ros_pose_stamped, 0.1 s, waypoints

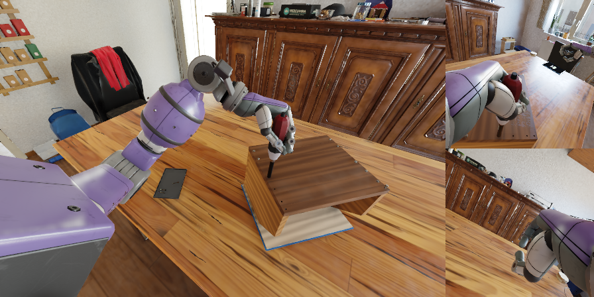R 538 -350 303, 51 13 -85, 86 0 51, 1, tips 18 35 107, 18 59 108, 6 43 74, -10 40 66. L 459 105 329, -33 -65 -68, -86 50 -6, 0, tips 15 -42 123, 24 -48 124, 6 -44 121, -10 -44 55. Base. Head 35 40. Camera 154 49 565, 62 44 -64, 58 -81 0
right_pose: {position: {x: 0.5381, y: -0.3502, z: 0.3028}, orientation: {x: 0.669, y: 0.691, z: 0.232, w: 0.145}}
right_gripper: {position: 0.0013}
right_thumb: {thumb_x: 0.0176, thumb_y: 0.0349, thumb_z: 0.1066}
right_index: {index_x: 0.0182, index_y: 0.0592, index_z: 0.1078}
right_middle: {middle_x: 0.0059, middle_y: 0.0432, middle_z: 0.0739}
right_ring: {ring_x: -0.0100, ring_y: 0.0399, ring_z: 0.0659}
left_pose: {position: {x: 0.4586, y: 0.1053, z: 0.3293}, orientation: {x: 0.447, y: -0.800, z: 0.221, w: 0.333}}
left_gripper: {position: 0.0000}
left_thumb: {thumb_x: 0.0153, thumb_y: -0.0418, thumb_z: 0.1226}
left_index: {index_x: 0.0237, index_y: -0.0478, index_z: 0.1239}
left_middle: {middle_x: 0.0056, middle_y: -0.0438, middle_z: 0.1210}
left_ring: {ring_x: -0.0103, ring_y: -0.0437, ring_z: 0.0552}
base: {forward: 0.0000, left: 0.0000, turn_left: 0.000}
head: {pan: 0.618, tilt: 0.701}

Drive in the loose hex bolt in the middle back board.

right_pose: {position: {x: 0.5387, y: -0.3502, z: 0.3029}, orientation: {x: 0.669, y: 0.691, z: 0.232, w: 0.145}}
right_gripper: {position: 0.0015}
right_thumb: {thumb_x: 0.0176, thumb_y: 0.0346, thumb_z: 0.1061}
right_index: {index_x: 0.0188, index_y: 0.0596, index_z: 0.1078}
right_middle: {middle_x: 0.0062, middle_y: 0.0434, middle_z: 0.0737}
right_ring: {ring_x: -0.0100, ring_y: 0.0398, ring_z: 0.0659}
left_pose: {position: {x: 0.4586, y: 0.1052, z: 0.3270}, orientation: {x: 0.448, y: -0.799, z: 0.220, w: 0.335}}
left_thumb: {thumb_x: 0.0121, thumb_y: -0.0683, thumb_z: 0.1098}
left_index: {index_x: 0.0203, index_y: -0.0382, index_z: 0.1193}
left_middle: {middle_x: 0.0035, middle_y: -0.0272, middle_z: 0.1075}
left_ring: {ring_x: -0.0103, ring_y: -0.0421, ring_z: 0.0562}
base: {forward: 0.0000, left: -0.0002, turn_left: 0.000}
head: {pan: 0.604, tilt: 0.704}
